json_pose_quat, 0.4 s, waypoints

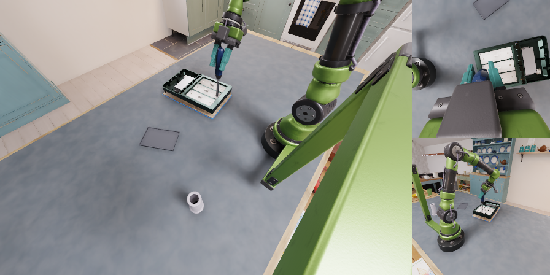R 352 18 215, -4 49 -87, 99 11 1, 33. Camera 27 448 533, 36 -41 -84, -75 -67 0
{"arm": {"position": [0.352, 0.018, 0.215], "rotation": [0.186, -0.645, -0.720, -0.176], "gripper": 0.033}}

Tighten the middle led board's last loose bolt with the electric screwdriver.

{"arm": {"position": [0.352, 0.022, 0.215], "gripper": 0.000}}
